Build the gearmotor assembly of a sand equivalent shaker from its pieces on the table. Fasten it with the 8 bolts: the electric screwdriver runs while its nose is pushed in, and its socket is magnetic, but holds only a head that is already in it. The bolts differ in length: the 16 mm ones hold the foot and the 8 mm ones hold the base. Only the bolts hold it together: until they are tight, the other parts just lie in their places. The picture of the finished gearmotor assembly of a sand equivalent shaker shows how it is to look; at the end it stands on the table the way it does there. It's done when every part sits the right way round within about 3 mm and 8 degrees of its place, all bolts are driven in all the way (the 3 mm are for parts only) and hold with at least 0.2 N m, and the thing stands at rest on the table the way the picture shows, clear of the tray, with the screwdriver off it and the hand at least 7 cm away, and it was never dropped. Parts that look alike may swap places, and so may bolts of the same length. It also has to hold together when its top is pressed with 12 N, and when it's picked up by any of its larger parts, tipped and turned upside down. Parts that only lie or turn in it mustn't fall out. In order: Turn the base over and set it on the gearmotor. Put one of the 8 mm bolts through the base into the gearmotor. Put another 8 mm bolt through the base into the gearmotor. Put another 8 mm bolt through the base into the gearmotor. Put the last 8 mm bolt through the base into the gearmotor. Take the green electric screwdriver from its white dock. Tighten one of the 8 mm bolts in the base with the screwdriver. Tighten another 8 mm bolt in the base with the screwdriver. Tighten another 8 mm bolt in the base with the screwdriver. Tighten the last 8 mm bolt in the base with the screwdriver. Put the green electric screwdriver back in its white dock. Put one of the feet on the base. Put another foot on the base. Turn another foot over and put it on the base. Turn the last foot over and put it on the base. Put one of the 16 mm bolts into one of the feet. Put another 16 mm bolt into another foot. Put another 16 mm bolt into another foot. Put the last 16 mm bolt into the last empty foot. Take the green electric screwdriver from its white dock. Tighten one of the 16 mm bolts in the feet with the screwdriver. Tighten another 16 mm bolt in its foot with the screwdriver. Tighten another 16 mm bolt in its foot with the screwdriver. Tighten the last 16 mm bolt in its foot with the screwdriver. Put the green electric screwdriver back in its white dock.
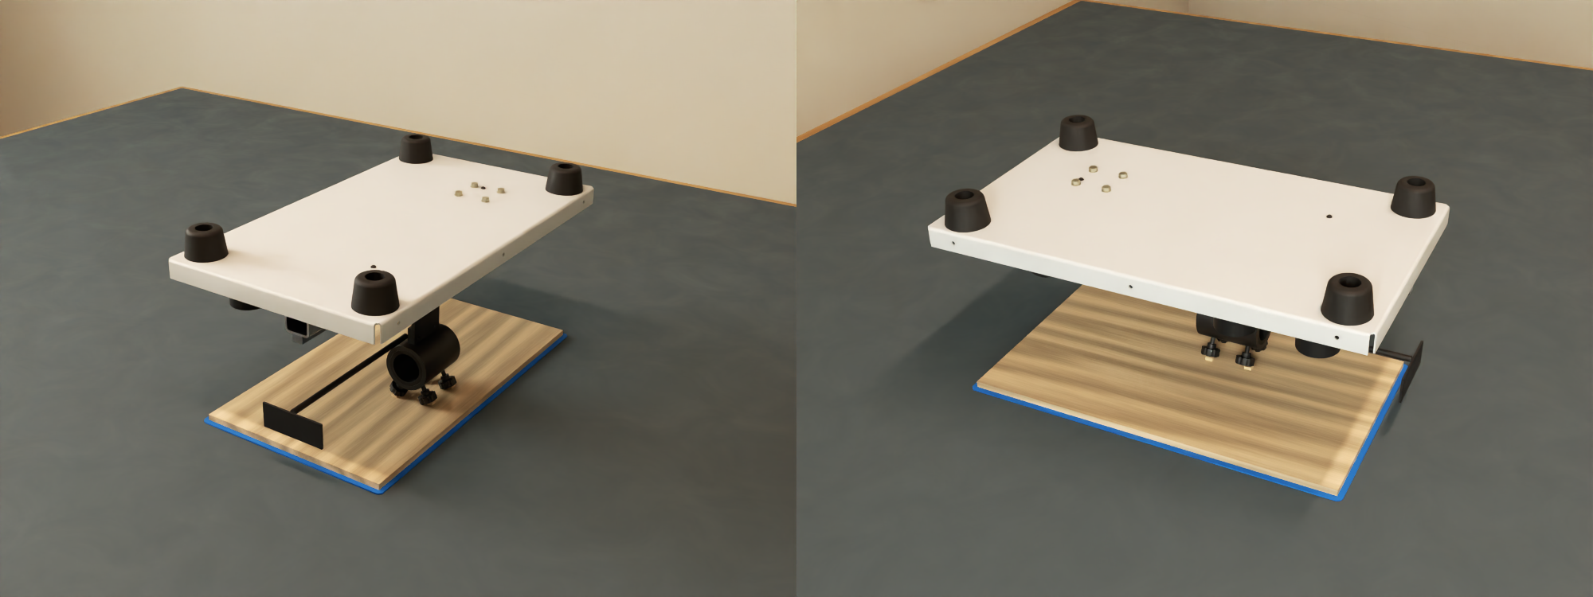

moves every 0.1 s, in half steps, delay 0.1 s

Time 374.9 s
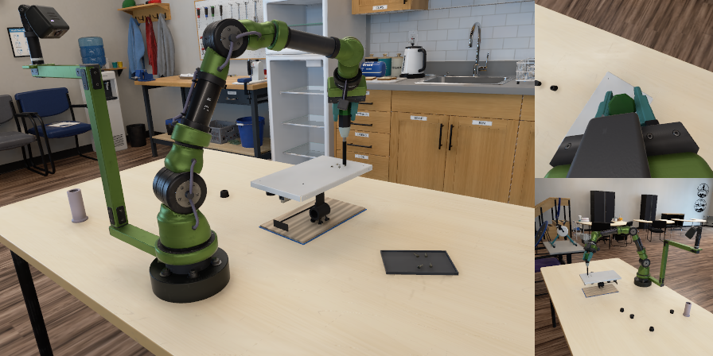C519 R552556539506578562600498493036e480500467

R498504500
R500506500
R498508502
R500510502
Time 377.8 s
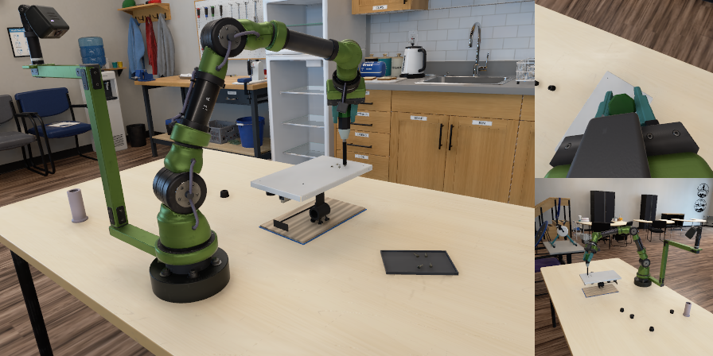C519 R552557539506578562600498493036e480500467

hold
hold
hold
hold
R498518502
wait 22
R500512502
R500504502
R500498502
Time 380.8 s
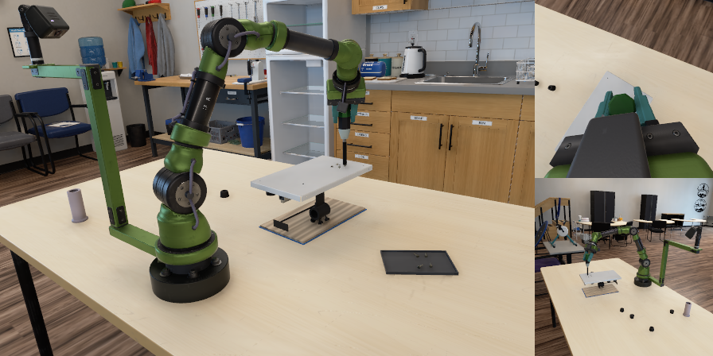C519 R552556539506578562600498493036e480500467

R500500502
R500500504
R502502506
hold
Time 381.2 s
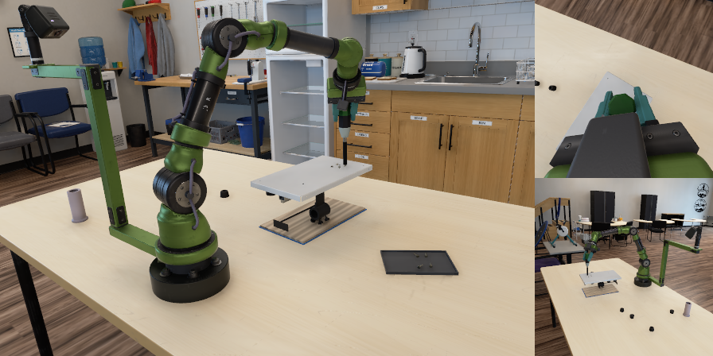C519 R552556539506579561600499493036e480500467

R502502500
R500502496
R500502494
hold
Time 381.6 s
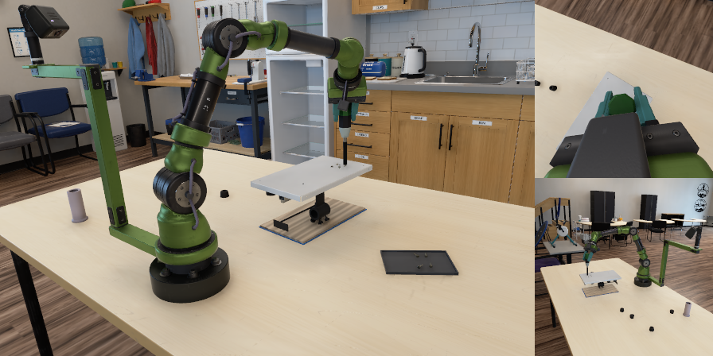C519 R552556539505578563600499493036e480500467

R500502500
R498502504
R498502508
R498502506
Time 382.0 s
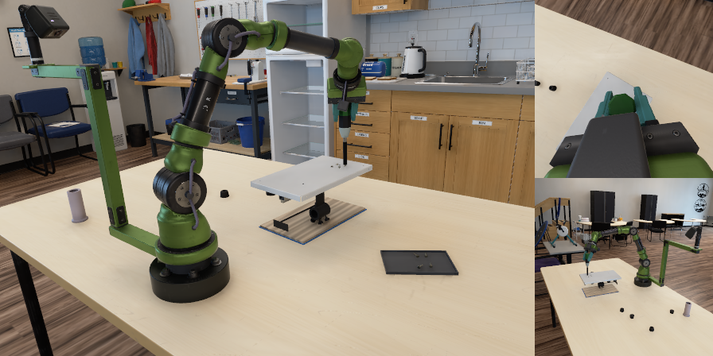C519 R552556539506579561600499493036e480500467

R498502500
R498500496
R500500494
R500502498
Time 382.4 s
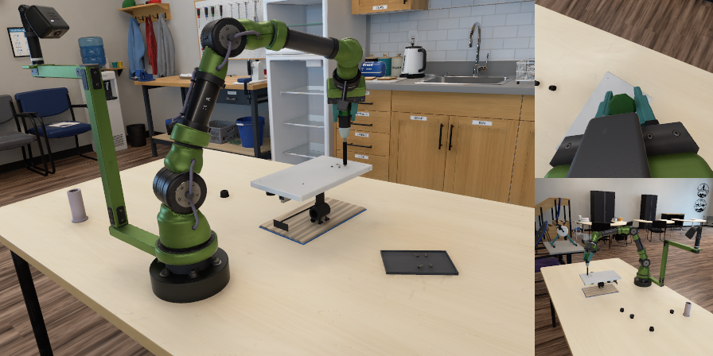C519 R552556539506578562600498493036e480500467

R498502502
R496502506
R496502508
R498502504
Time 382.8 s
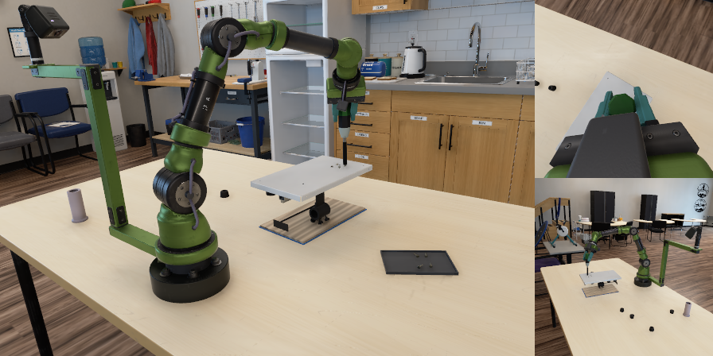C519 R552556539506579561600498493036e480500467

R498502500
R498500496
R498502494
hold
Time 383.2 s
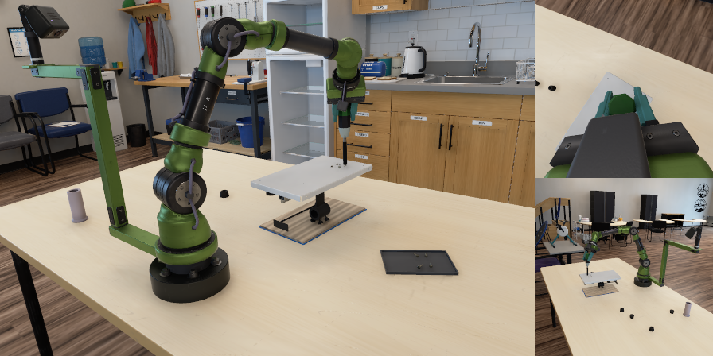C519 R552556539506578562600498493036e480499466

R498502502
R498502506
R496502508
R496502504
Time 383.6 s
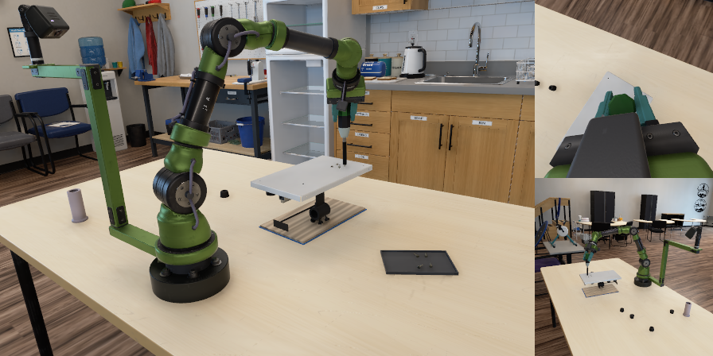C519 R552556539506579561600498493036e480500467

R496502500
R498500494
R500500492
hold
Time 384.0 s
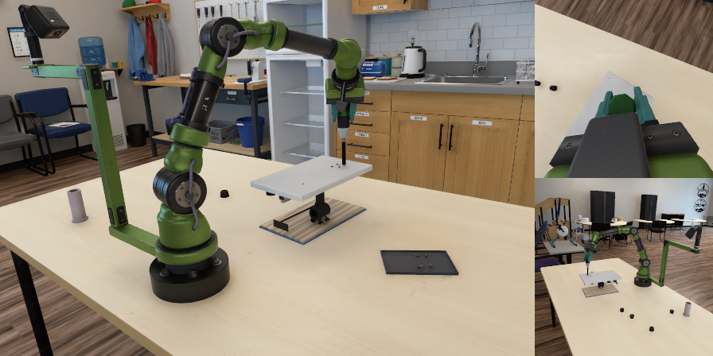C519 R551556538506578563600498493036e479499466

R502500502
R502498504
R502498504
hold
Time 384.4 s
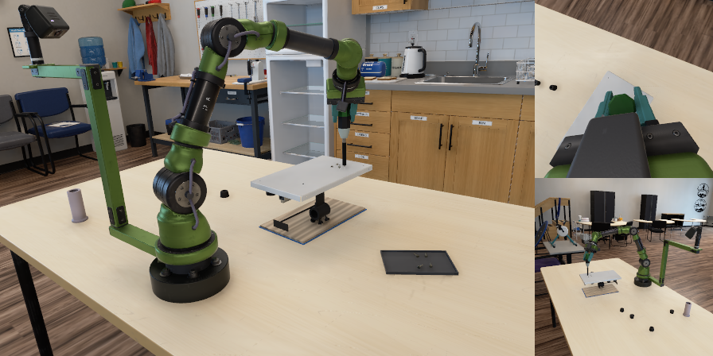C519 R552556539505579562600499493036e480500467

hold
hold
hold
hold
hold
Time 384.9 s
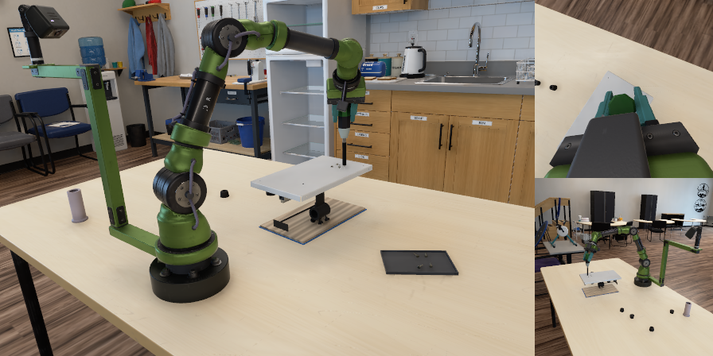C519 R552556539505579562600499493036e480500467

hold
hold
R500500500
R500502500
R500504502
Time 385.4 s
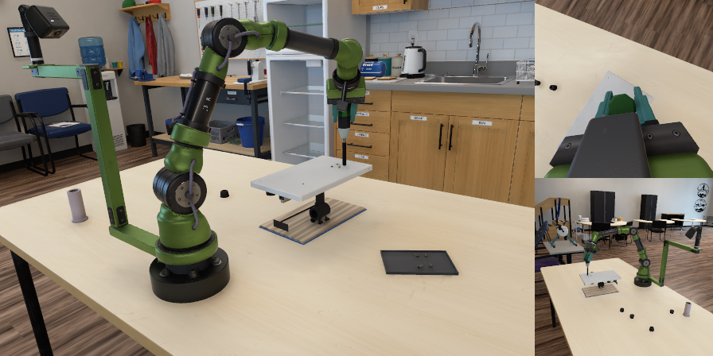C519 R552556539505579562600499493036e480500467

R500506502
R500508502
R500510500
R502512502
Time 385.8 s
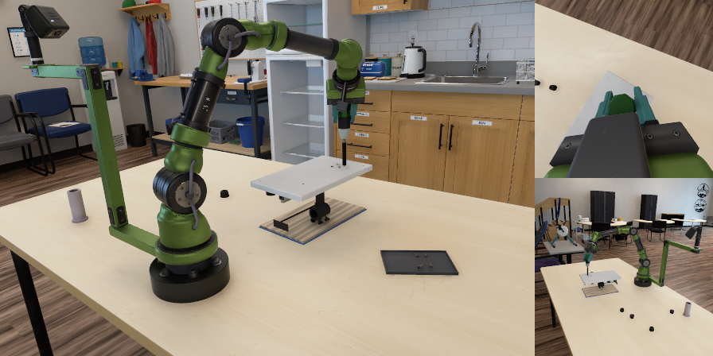C519 R552557539505579562600499493036e480500467

hold
R500508502
hold
hold
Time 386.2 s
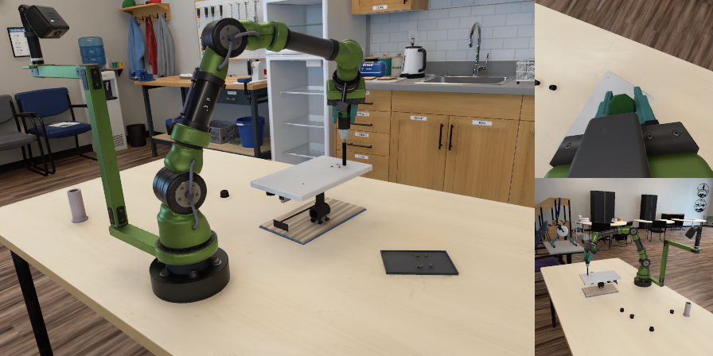C519 R552557539505579562600499493036e480500467

R500510502
hold
hold
hold
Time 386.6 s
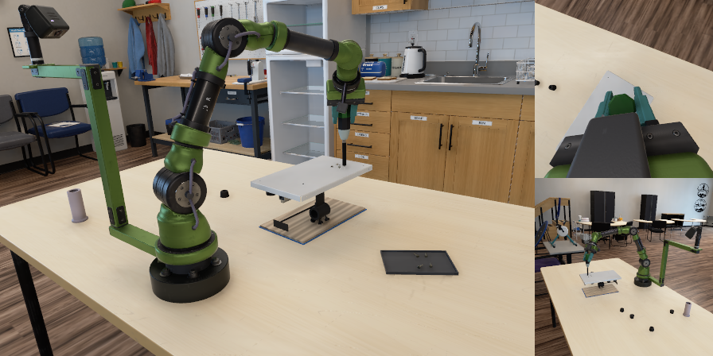C519 R552557539505579562600499493036e480500467

hold
hold
R502510502
hold
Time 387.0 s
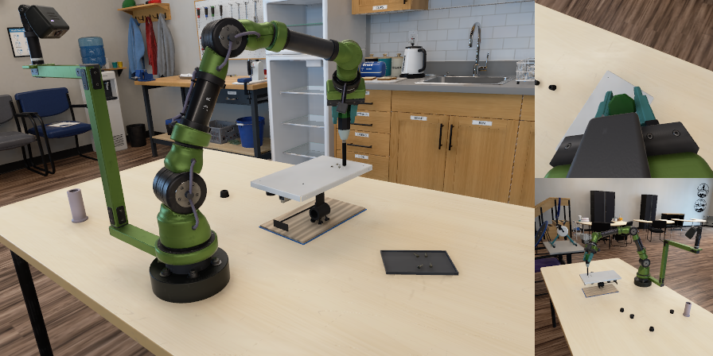C519 R552558539505579562600499493036e480500467

hold
hold
hold
R500510502
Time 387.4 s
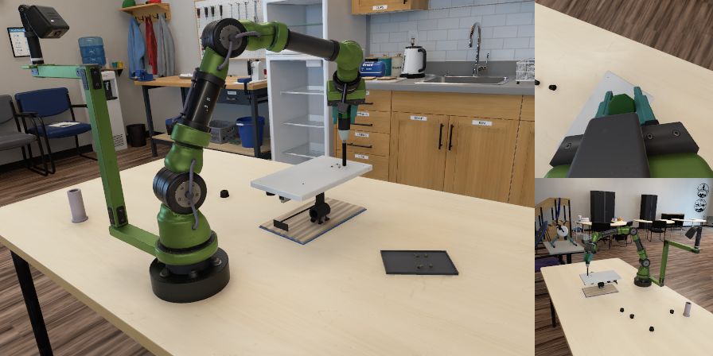C519 R552558539505579562600499493036e480500467

hold
hold
hold
hold
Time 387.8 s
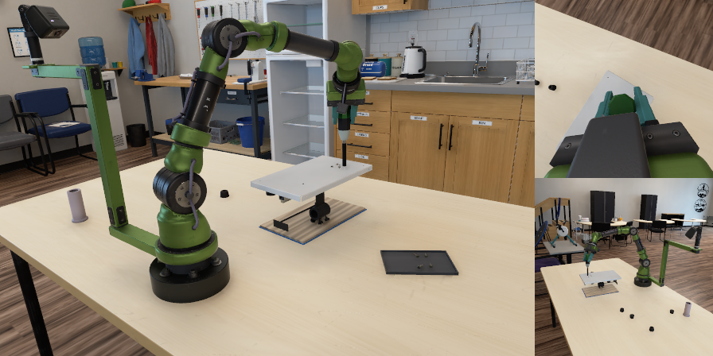C519 R552558539505579562600499493036e480500467

hold
hold
hold
hold
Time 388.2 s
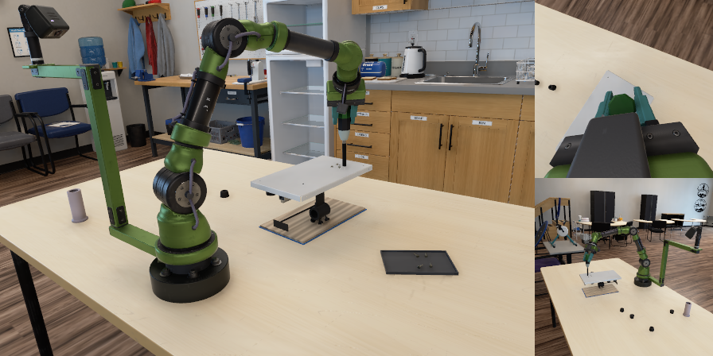C519 R552558539505579562600499493036e480500467

R500510502
hold
hold
R502508500
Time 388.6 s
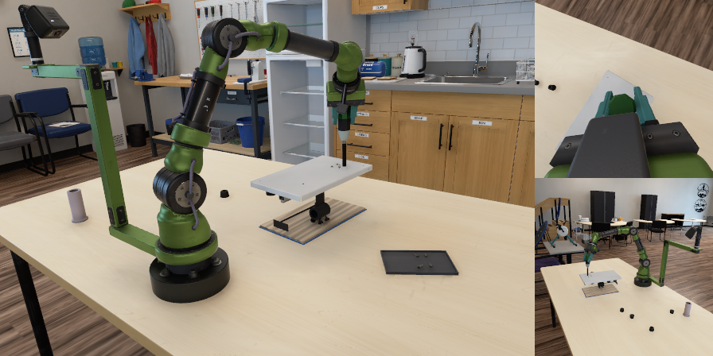C519 R551558539505579561600499493036e480500467

hold
hold
hold
hold
